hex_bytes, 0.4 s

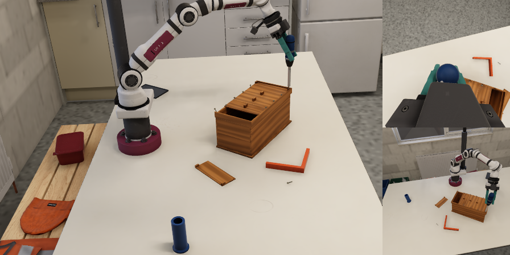R 328 685 1707, 45 87 -20, -40 0 -92, 33. Camera 975, -4 49 87, 100 8 0

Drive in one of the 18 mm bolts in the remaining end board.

7D780782B800800800FFF
